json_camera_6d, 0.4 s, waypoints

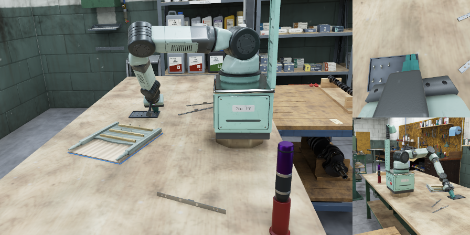R -104 -42 1648, 6 41 91, 100 -3 -5, 2. Camera 1284, -5 -94 -33
{"arm": {"position": [-0.104, -0.042, 1.648], "rotation": [-0.011, -0.910, 0.414, 0.998, -0.033, -0.048], "gripper": 0.002}}

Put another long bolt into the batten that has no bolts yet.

{"arm": {"position": [-0.107, -0.065, 1.636], "rotation": [-0.071, -0.888, 0.454, 0.997, -0.065, 0.028], "gripper": 0.003}}
